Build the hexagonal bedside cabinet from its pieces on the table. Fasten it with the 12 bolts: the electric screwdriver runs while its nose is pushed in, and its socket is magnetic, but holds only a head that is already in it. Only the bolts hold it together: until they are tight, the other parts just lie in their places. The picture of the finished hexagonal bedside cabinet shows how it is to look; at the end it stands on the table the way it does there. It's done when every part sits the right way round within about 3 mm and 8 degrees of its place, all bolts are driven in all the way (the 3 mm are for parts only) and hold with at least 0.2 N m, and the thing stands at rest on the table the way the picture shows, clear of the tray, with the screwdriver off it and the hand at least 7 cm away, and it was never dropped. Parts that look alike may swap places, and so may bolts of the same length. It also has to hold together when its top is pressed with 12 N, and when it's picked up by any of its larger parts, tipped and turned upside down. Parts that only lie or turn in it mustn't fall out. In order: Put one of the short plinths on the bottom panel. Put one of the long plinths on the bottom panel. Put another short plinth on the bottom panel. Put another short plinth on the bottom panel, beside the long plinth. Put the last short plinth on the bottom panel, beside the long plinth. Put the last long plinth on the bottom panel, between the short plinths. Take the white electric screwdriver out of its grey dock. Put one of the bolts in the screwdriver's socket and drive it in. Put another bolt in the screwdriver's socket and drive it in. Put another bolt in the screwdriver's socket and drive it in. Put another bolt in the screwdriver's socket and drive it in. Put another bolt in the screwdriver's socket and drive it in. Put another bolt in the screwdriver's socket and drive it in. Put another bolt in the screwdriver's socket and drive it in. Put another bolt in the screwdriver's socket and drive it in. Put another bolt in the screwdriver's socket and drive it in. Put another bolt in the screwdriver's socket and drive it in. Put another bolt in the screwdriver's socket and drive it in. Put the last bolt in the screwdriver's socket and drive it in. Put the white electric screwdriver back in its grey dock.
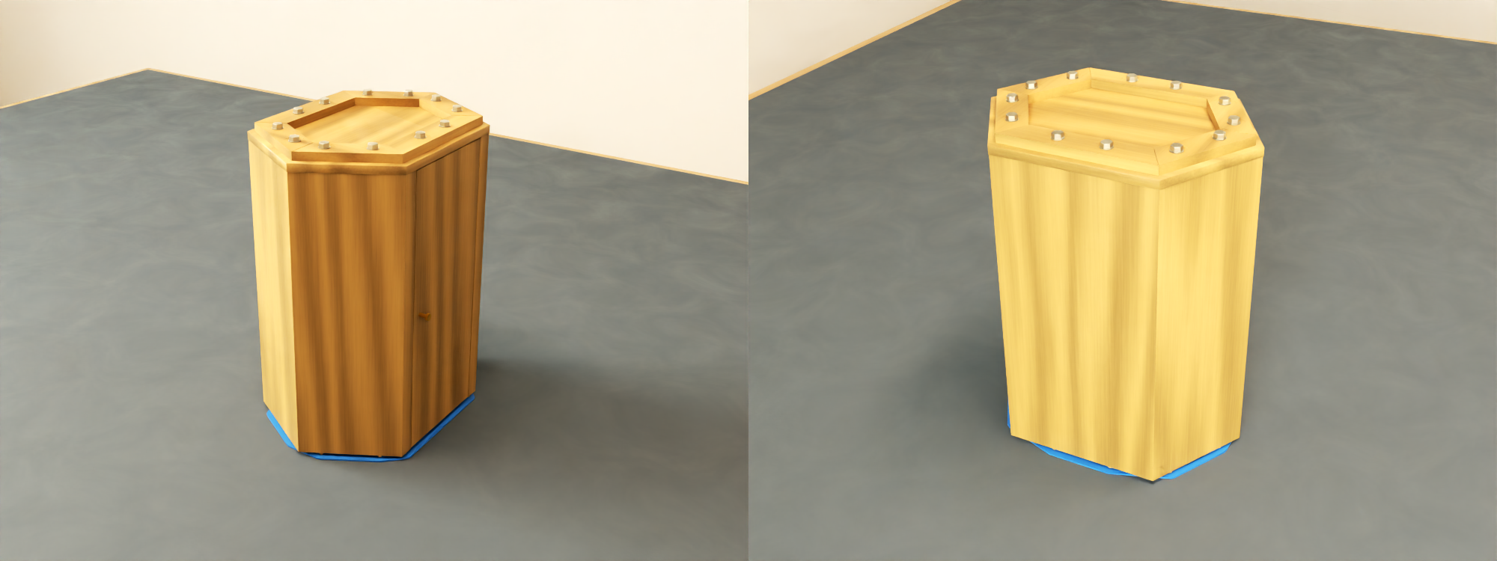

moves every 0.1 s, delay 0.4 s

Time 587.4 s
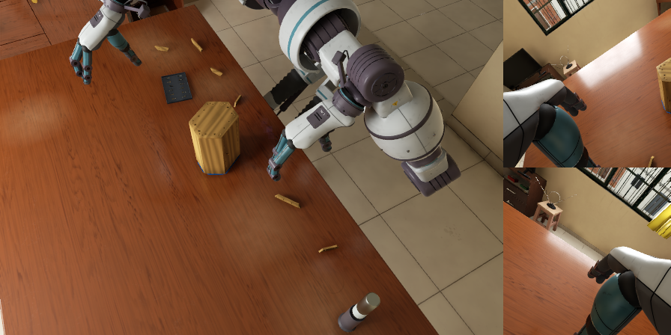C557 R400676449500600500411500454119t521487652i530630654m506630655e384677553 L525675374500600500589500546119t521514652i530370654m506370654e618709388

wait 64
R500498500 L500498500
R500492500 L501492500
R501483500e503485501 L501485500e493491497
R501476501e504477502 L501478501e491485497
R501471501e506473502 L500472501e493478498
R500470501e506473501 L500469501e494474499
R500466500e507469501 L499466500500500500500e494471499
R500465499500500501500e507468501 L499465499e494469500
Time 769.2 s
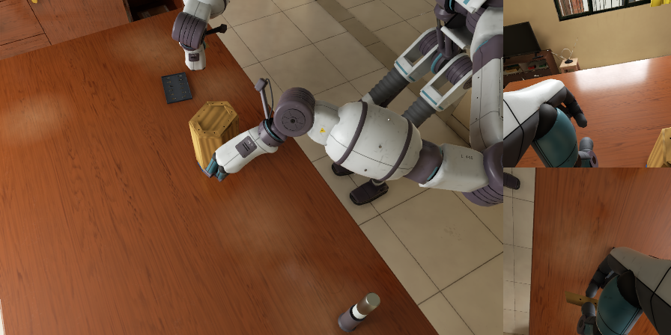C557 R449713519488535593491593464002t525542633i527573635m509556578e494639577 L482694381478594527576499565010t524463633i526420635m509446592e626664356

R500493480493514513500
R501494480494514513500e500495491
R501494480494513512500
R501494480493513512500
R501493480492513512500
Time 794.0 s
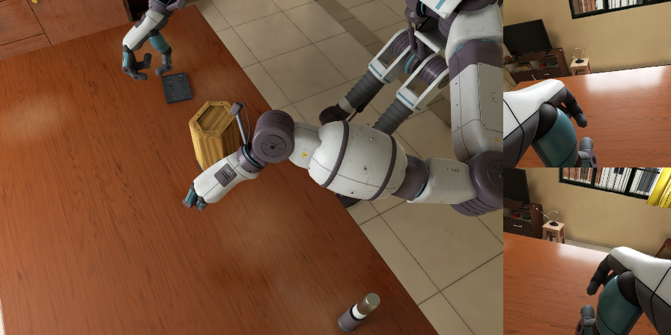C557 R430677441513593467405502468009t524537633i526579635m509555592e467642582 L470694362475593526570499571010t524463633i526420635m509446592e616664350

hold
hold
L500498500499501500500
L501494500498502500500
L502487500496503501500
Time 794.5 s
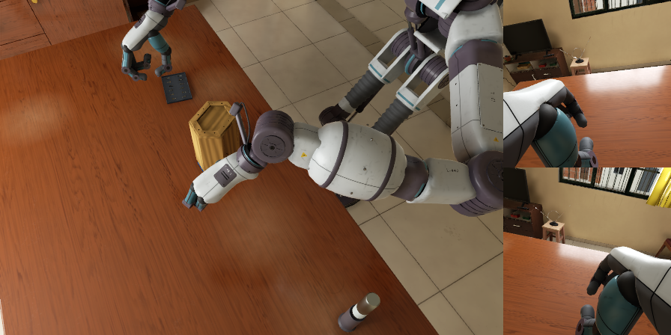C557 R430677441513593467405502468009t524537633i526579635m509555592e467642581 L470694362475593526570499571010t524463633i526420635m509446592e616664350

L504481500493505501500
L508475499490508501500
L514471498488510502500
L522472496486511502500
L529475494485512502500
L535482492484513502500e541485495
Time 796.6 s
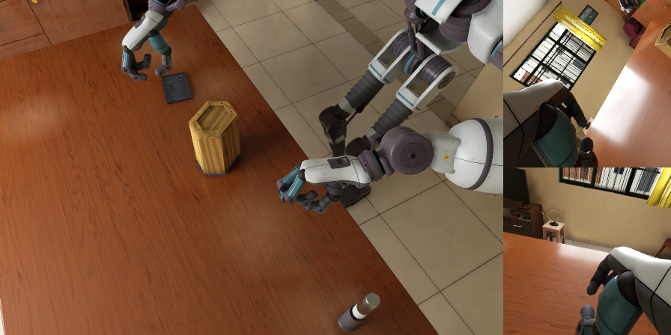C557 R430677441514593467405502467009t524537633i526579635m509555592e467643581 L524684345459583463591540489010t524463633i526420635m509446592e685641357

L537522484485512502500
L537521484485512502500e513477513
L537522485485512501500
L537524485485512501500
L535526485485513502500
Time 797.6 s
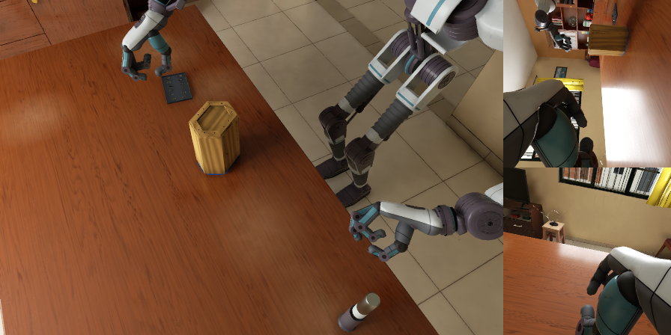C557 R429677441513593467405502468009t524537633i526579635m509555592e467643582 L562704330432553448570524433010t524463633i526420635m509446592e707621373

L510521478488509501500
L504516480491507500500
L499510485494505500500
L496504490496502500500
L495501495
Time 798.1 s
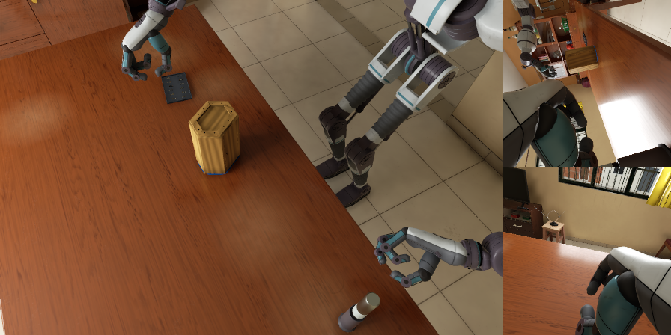C557 R430677441513593467405502468009t524537633i526579635m509555592e467643582 L577717319419535453551504414010t524463633i526420635m509446592e704625370

hold
L500500500500500500500
L500500500
hold
hold
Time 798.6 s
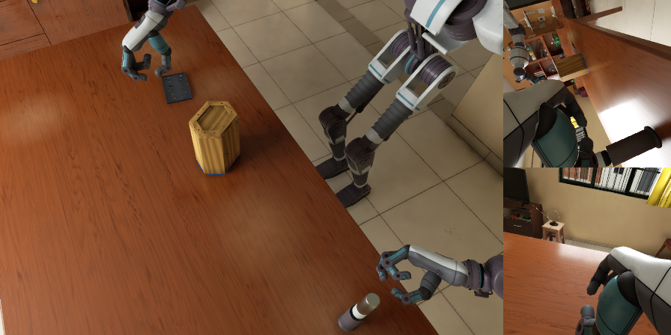C557 R429677441513593467405502468009t524537633i526579635m509555592e467643581 L576721313416530456546497411010t524463633i526420635m509446592e701629368

Lt501500501
Lt515493504i501495500m500498506
Lt543475500i502490498m499489521
Lt556454487i504487496m498472534
Lt544440469i505489496m496460531
Lt518445463i504490497m499464521
Lt499465475i503493499m502479509
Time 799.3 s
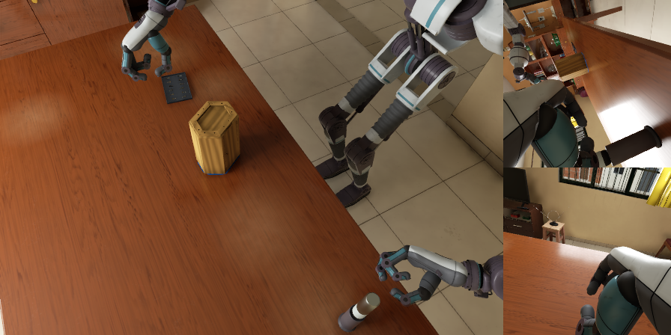C557 R429677441513593467405502468009t524537633i526579635m509555592e467643581 L576721313416530456546497411009t528462635i526419635m509445594e701629367

Lt494484490m501489504
Lt495494498
Lt498497499
Lt499499500
hold
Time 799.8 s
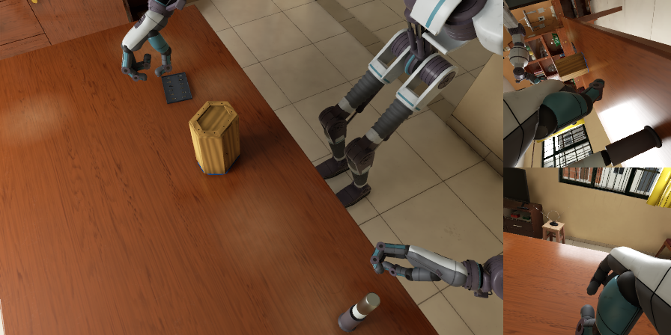C557 R429677441513593467405502468009t524537633i526579635m509555592e467643581 L576721313416530456546497411000t588388600i532401630m506400636e701629367

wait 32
L499500499
L495500497
L489500494
L482500490
L476500487
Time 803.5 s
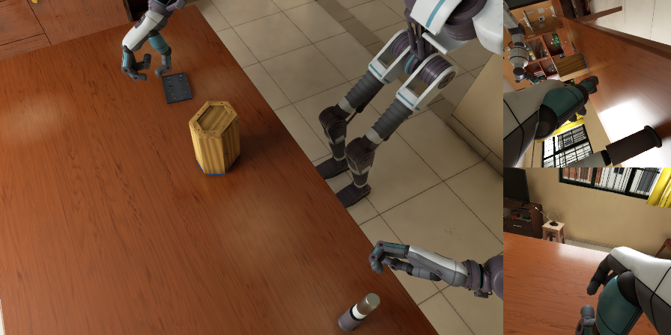C557 R429677441513593467405502468009t524537633i526579635m509555592e467643581 L576721313416530456546497411000t584382598i533400630m507395638e701629367

L474500483
L475501482
L478500481
L481499481
L484499483
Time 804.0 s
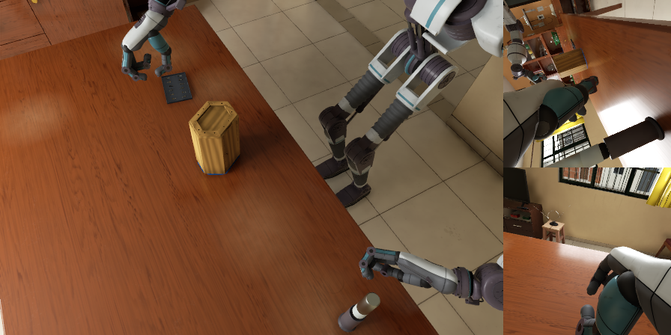C557 R429677441513593467405502468009t524537633i526579635m509555592e467643581 L568721308416530456546497411000t584382598i533400630m507395638e697632365

L485499484
L486500485
L487500485
L489500486
L490500489i500507497m500508497
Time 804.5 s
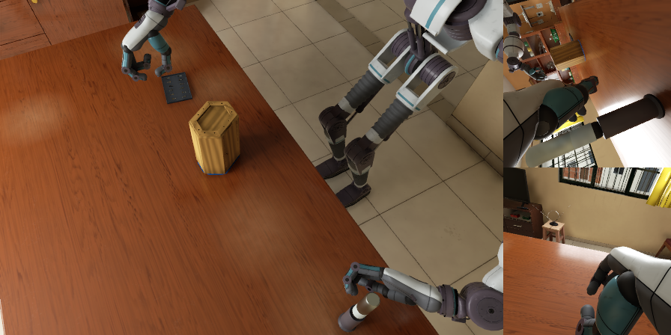C557 R429677441513593467405502468009t524537633i526579635m509555592e467643581 L557721299416531456545497411000t584382598i533400630m507395638e689640360

L491500491i499515491m500518491
L493500493i499515491m500517490
L494500496i499514490m500515489
L497500497i500512489m500513488
L498500498i500501499m500512487
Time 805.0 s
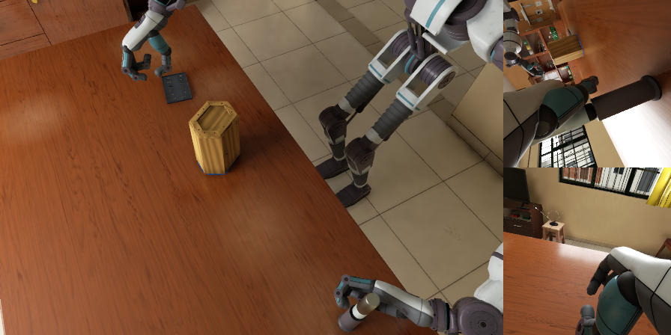C557 R429677441513593467405502468009t524537633i526579635m509555592e467643581 L551721292416530456546497411000t584382598i533405628m507400635e683646357

L498500499i500497503m501510487
L498500498500500499500m501508486
L497501498m500509486
L497501499500500499500i500502498m500507488
L497500499500500499500m500501499
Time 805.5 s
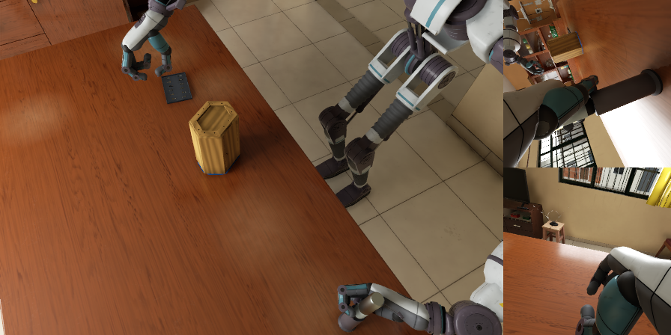C557 R429677441513593467405502468009t524537633i526579635m509555592e467643581 L549721291416531456546497411000t584382597i532420617m507425615e681648356

L498501499500500499500i500504497m500501498
L498501499i500504496m500501498
L498501499500501499500i500505495
L497501500501501498500i500505495m500501496
L497501500i500504495m500501496
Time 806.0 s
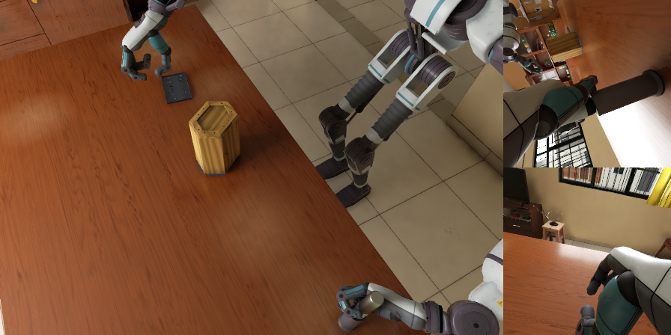C557 R429677441514593467405502468009t524537633i526579635m509555592e467643582 L548721291417534456546497411000t583381597i532420617m507434602e680648356

L497501500500500499500i500503496m500501496
L498501500500500498500i500503496m500501496
L498501501501500498500i500503496m500501496
L498501501501500498500i500503496m500501496
L498501500501500498500i500503496m500501496
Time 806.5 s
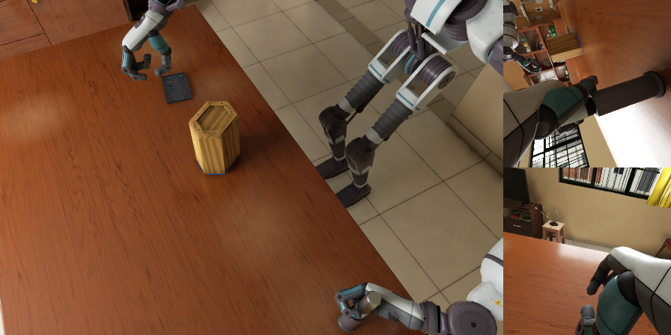C557 R429677441513593467405502468009t524537633i526579635m509555592e467643581 L547721291418536457546497411000t583381598i532427610m507437599e680648356

L498500500501500498500i500503496m500501496
L498501500501500498500m500501496
L498501500501500498500i500503496m500501496
L498501500501500497500m500501495
L498501500i500503496
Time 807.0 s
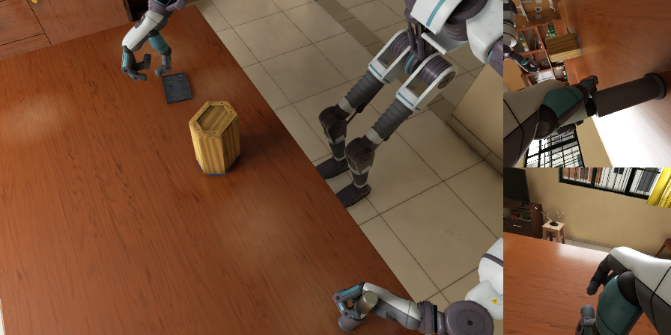C557 R429677441513593467405502468009t524537633i526579635m509555592e467643581 L546722292419540457545497411000t584382597i532430608m507439598e679649355

L498501500501500498500m500501495
hold
L499501500i500502496m500501495
Li500502496
Li500502496
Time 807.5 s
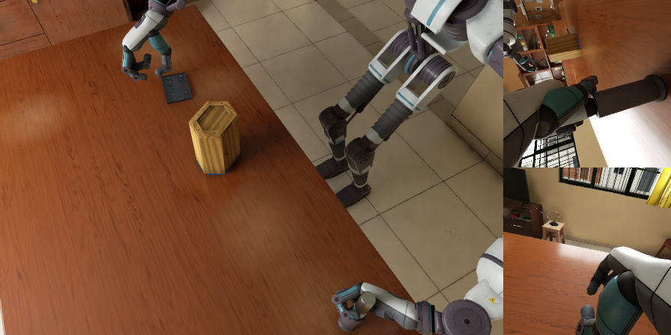C557 R430677441513593467405502468009t524537633i526579635m509555592e467643581 L546723292420543458545497411000t583381597i532433607m507442596e678649355

Li500502496m500500495
Li500502496m500500495
Lm500500495
Li500502495m500500495
Li500502495m500500494
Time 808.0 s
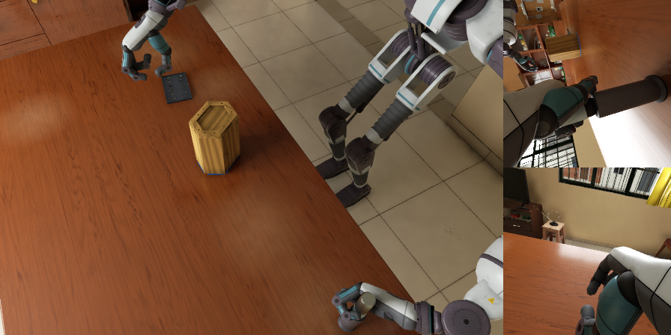C557 R430677441513593467405502468009t524537633i526579635m509555592e467643581 L545723292420544458545497411000t583381597i532435606m507444594e678650355

hold
L500500500i500502495m500500494
L500499500
L500494500i500502495
L501489500i500502495m500500494
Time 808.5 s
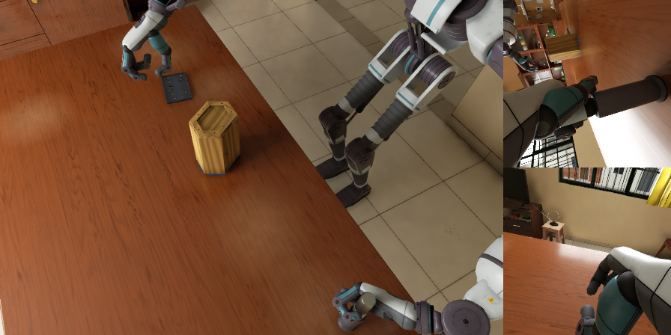C557 R429677441513593467405502468009t524537633i526579635m509555592e467643581 L545723292420544458545497411000t583381597i532437605m507446593e678650355

L501481501t500500501
L501474500t498499500i500502495m500499494
L501468500t499500500m500499494
L500465501i500502495
L500464501t501501500m499499494
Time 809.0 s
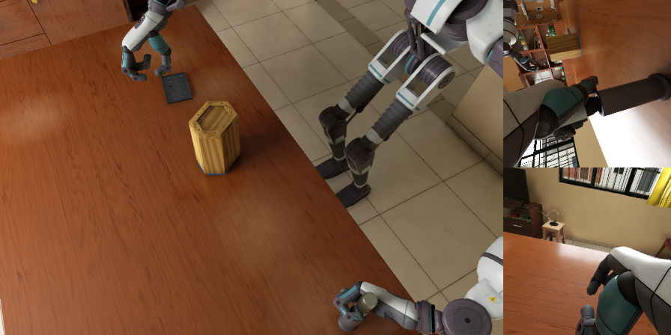C557 R429677441514593467405502468009t524537633i526579635m509555592e467643581 L545720292420544458545497411000t583382598i532439604m508448591e679649355

L499463501501500498500i500502495
L499467501m500499494
L500471500501500499500i500502495m500499494
L501479499m500499494
L500484500i500502495m499499494
